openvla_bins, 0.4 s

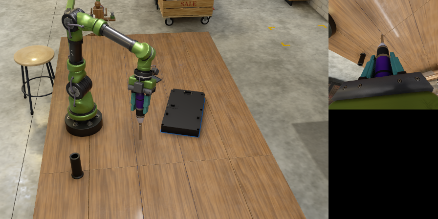R -94 -4 1449, -12 92 38, 94 23 -25, 39. Camera 1902, 3 -79 -61

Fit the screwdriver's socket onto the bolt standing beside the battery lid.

159 96 184 133 67 81 79
